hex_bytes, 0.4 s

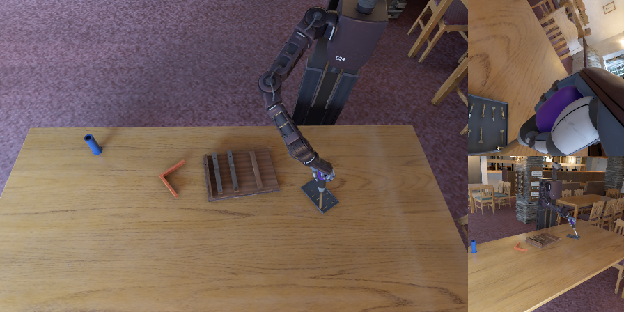R 369 1030 530, 12 93 -34, 99 -13 -3, 22, tips 14 22 104, 21 55 105, 5 58 105, -8 36 47, -18 35 43. Base. Camera 1180, 1 85 52, 100 -2 0

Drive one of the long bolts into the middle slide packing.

9157A682D81E633523E9F800800800800800800800800800800800800800800800800800800
